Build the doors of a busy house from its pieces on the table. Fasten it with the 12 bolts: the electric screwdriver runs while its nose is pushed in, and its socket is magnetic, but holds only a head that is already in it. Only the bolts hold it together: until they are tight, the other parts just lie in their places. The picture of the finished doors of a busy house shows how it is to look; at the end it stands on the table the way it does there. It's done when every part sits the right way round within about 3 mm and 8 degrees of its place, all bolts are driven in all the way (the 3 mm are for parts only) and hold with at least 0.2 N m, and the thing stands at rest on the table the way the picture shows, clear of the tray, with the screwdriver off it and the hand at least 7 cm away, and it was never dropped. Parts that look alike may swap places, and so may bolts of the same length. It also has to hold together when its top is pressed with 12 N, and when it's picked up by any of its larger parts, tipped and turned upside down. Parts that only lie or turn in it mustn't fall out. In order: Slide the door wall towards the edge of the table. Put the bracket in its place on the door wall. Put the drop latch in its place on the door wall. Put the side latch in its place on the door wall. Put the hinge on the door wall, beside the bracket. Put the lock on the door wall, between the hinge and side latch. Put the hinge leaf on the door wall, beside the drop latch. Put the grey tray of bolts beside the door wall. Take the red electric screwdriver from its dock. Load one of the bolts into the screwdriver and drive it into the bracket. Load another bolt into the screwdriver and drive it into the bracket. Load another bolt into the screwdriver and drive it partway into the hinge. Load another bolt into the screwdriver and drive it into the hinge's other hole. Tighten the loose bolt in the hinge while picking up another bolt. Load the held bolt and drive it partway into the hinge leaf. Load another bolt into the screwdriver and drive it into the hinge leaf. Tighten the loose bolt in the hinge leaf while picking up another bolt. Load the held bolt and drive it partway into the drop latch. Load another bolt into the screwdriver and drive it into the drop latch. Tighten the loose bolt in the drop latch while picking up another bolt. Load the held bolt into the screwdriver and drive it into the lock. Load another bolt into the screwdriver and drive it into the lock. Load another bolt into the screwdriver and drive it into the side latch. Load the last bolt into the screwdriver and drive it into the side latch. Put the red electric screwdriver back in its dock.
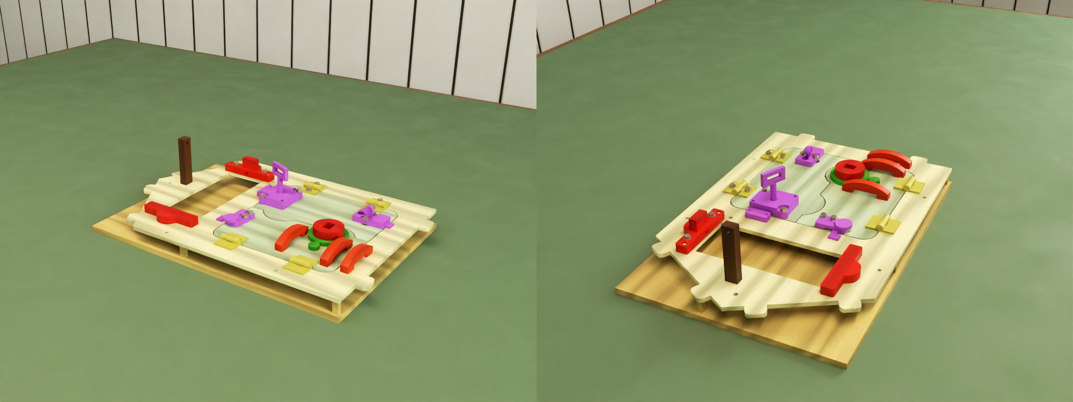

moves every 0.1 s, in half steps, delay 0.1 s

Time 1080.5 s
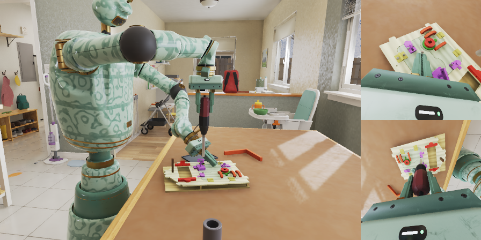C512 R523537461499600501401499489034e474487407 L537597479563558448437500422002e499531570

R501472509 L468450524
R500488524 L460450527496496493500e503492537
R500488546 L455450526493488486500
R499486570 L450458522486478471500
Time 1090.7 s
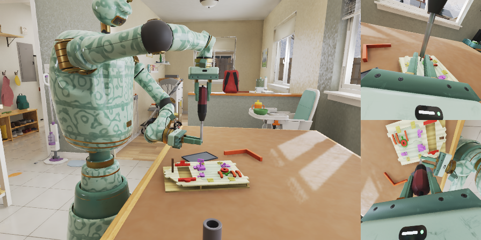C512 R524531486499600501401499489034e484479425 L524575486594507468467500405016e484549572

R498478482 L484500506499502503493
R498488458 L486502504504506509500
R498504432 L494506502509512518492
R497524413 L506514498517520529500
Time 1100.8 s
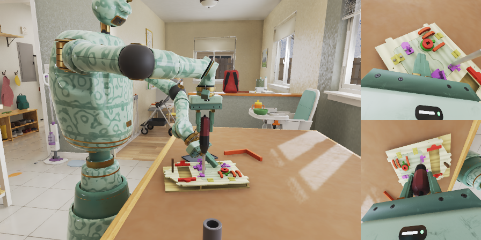C512 R524556459499600501401499489034e473497406 L538598476563557447436499423000e498531568

L498512501
hold
hold
R500508500
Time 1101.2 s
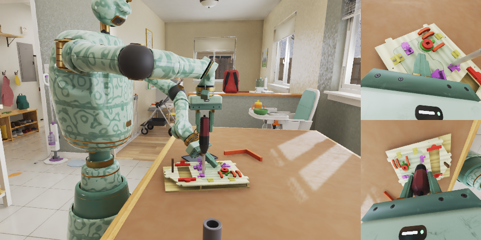C512 R524557459500600501401500489034e473498406 L538598476563556447436499423000e498532568

hold
hold
hold
hold
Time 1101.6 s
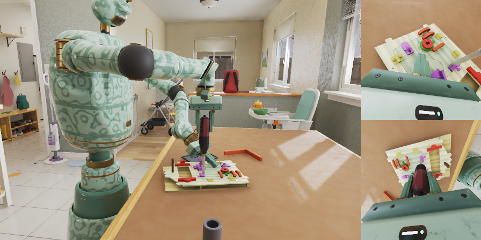C512 R524557459500600501401500489034e473498406 L538598476563556447436499423000e498532568

R500508500
hold
hold
hold
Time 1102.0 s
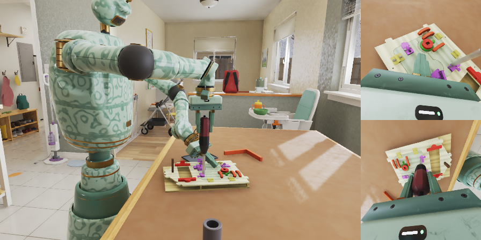C512 R524557459499600501401500489034e473498407 L538598476563556447436499423000e498532568

hold
R500508500
hold
hold
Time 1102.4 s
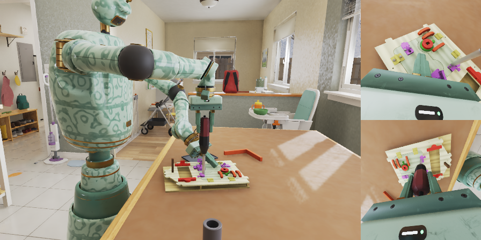C512 R524557459499600501401500489034e473498407 L538598476563556447436499423000e498532568

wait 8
R500506500
R500500500
R500492500
R502480499
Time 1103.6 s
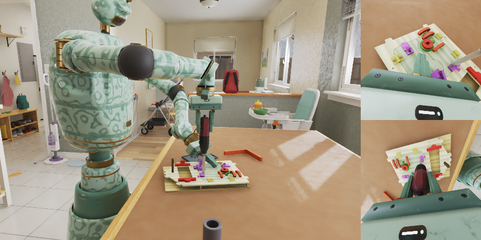C512 R524556459499600501401499489034e473497406 L538598476563556447436499423000e498532568

R502462499
R502436499
R501420502 L498508504
R501412502 L497502502
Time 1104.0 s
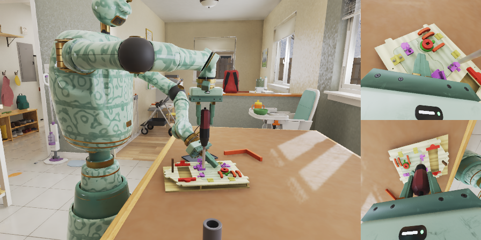C512 R524545459499600501401499489034e473491406 L538598476563556447436499423000e498532568

R503420501 L495492503
R501440502 L493478507
R498464501 L486460514
R498484501 L476450526
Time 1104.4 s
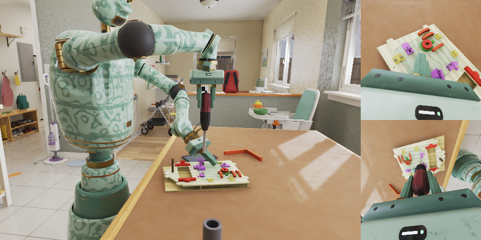C512 R524533459499600501401499489034e473483407 L536594478563557447436499423000e499530571

L473444535499498503500
L476438543498496504500
L482440553494486516500
L488448561487474531500e507468560
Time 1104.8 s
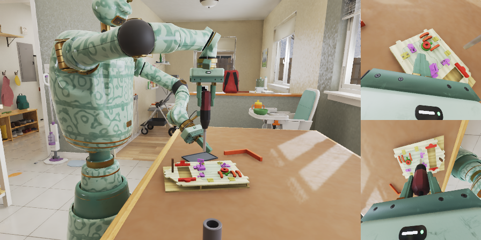C512 R524533459499600501401499489034e473483407 L532583485562558448438497422000e501526579

L493462565478460546500
L495476568476448557500
L496482573475440563500
L494482574476436562540
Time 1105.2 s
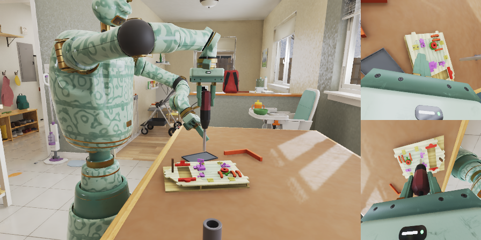C512 R524533459499600501401499489034e473483407 L531576498554572457470468410000e501521591

L490482574480430559540
L489480573483428557540
L490478574486424555520e498468537
L492478578490422553500
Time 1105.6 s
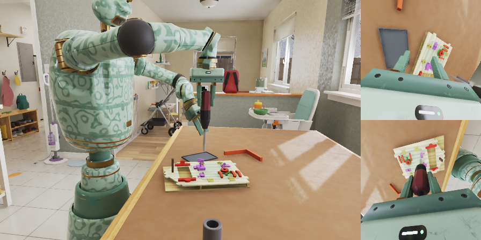C512 R524533459499600501401499489034e473483407 L529572513540586469531455416060e500518601

L489480577493420548500
L488480575497418545500
L488480575502416542500
L488480575506414542500
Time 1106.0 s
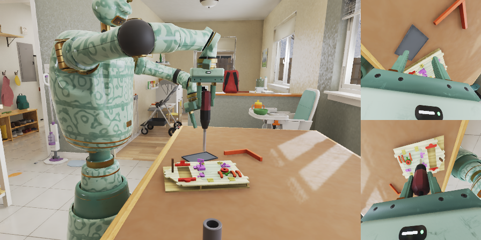C512 R524533459499600501401499489034e473483407 L527568531521597485587475458060e499509610

L489480573510418537500
L488480568511422531500
L491484554511438524500
L493488536508456516500
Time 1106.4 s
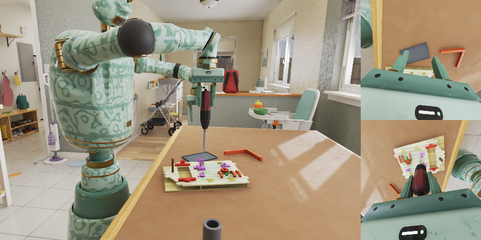C512 R524533459499600501401499489034e473483407 L525564543505600497600495504060e499503613

L496492519506476508500
hold
hold
hold
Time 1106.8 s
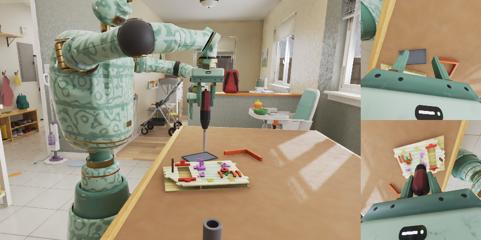C512 R524533459499600501401499489034e473483407 L525563547500600500598500519060e499500614

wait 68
R498492489
R496486476
R494484451
R491486426
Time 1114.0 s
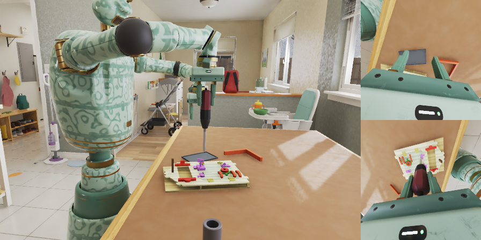C512 R524532456499600501401499489034e472483405 L525563547500600500598500519060e499500614

R493492406
R491496397
R492498395
R493496392
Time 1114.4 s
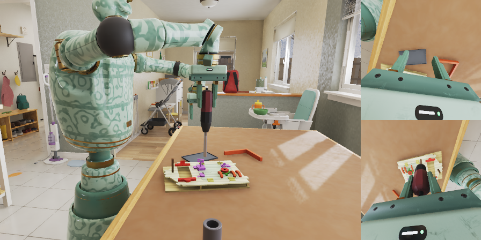C512 R522531436499600501401499489034e463484396 L525563547500600500598500519060e499500614

R493496392
R491496393
R489494394
R489492394
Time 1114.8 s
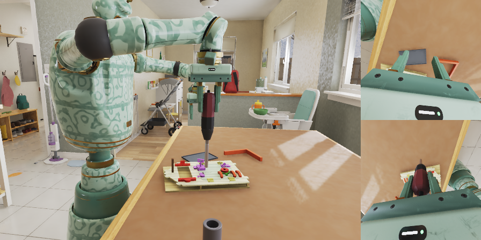C512 R520531411499600501401499489034e452486388 L525563547500600500598500519060e499500614

R491492393
R491496393
R491498393
R490496391
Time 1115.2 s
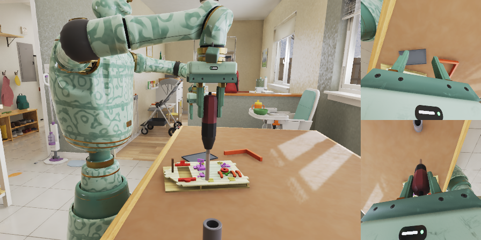C512 R519530389499600502401499489034e447488385 L525563547500600500598500519060e499500614

R491496397
R493496403
R496496426
R497496452
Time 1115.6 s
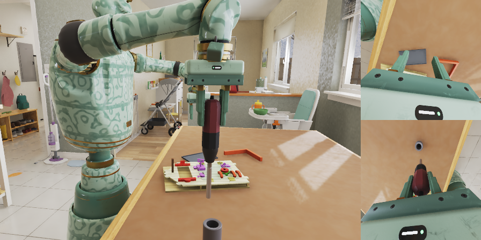C512 R517530370498600502401499489034e447488385 L525563547500600500598500519060e499500614

R497496478
hold
hold
R501496502
hold
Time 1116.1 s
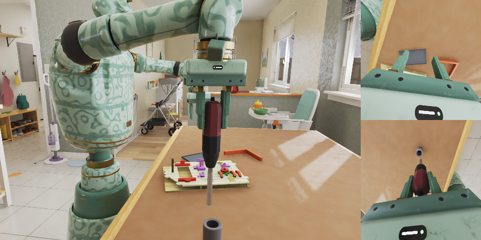C512 R517530366499600501401499489034e448489386 L525563547500600500598500519060e499500614

hold
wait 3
R499496498
R499496491
R499498481
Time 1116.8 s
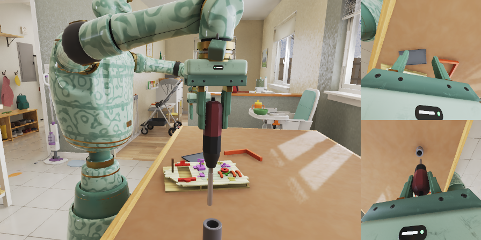C512 R517530365499600501401499489034e449488386 L525563547500600500598500519060e499500614

R502502470
R503508469
R504520478
R502530489
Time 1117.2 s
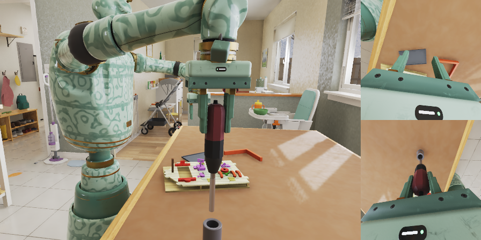C512 R518532360499600501401499489034e452489388 L525563547500600500598500519060e499500614

R502540499
R498548501
R498558501
R497562499
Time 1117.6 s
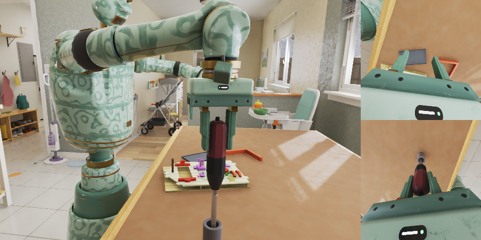C512 R518540359499600501401499489034e452493388 L525563547500600500598500519060e499500614

R497562499
R496554501
R497540502
R497522502
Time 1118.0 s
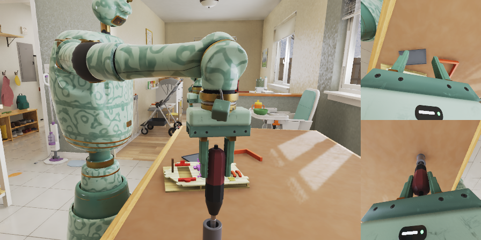C512 R518554359499600501401499489034e452498388 L525563547500600500598500519060e499500614

hold
R498498501
hold
hold
hold
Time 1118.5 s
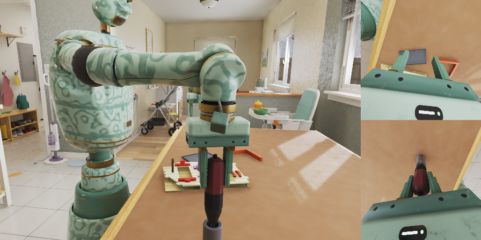C512 R518557359499600501401499489034e452500388 L525563547500600500598500519060e499500614

R498496501
R498500501
R498502501
R500504500
R500506500
R498506501
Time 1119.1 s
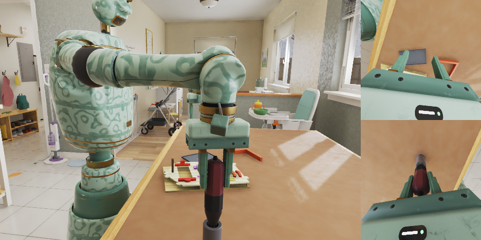C512 R518558359499600501401499489034e452500388 L525563547500600500598500519060e499500614

R498506501
R497506499
R498508501
R498506501
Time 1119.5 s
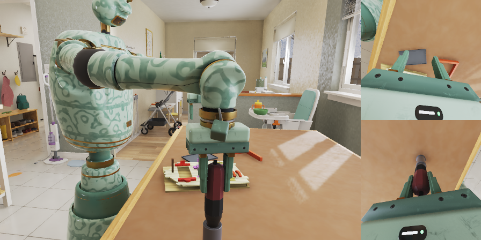C512 R518561359499600501401499489034e452501389 L525563547500600500598500519060e499500614

R500504500
R500496500
hold
hold
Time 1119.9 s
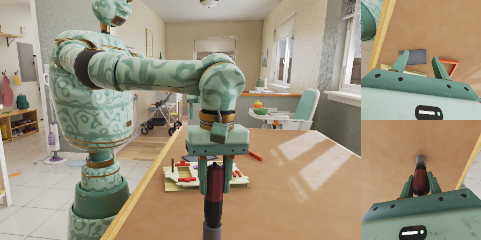C512 R518561359499600501401499489034e452502389 L525563547500600500598500519060e499500614

hold
hold
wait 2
R500500500500500500522
hold
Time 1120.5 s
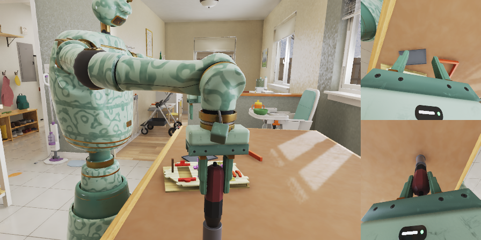C512 R518561359498600501401498489036e452502389 L525563547500600500598500519060e499500614

hold
hold
R497498499
hold
hold
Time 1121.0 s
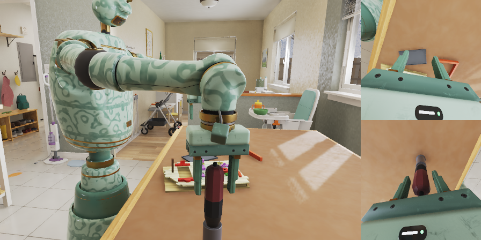C512 R518561359498600501401498489056e452502389 L525563547500600500598500519060e499500614

R500490500
R498478501
R498454501
R497434499
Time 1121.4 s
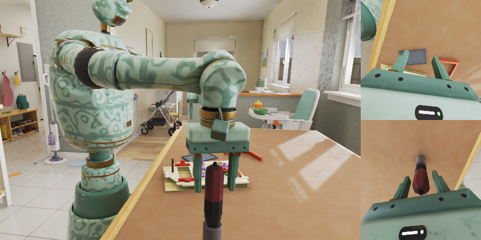C512 R518559359498600501401499489056e452501389 L525563547500600500598500519060e499500614

R499418498
R500414500
R499424503
R499444503500500500500
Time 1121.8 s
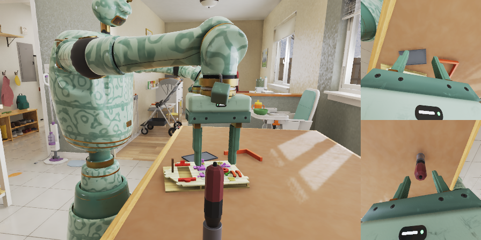C512 R518542358499600501401499489056e452493388 L525563547500600500598500519060e499500614

R499468503
hold
hold
hold
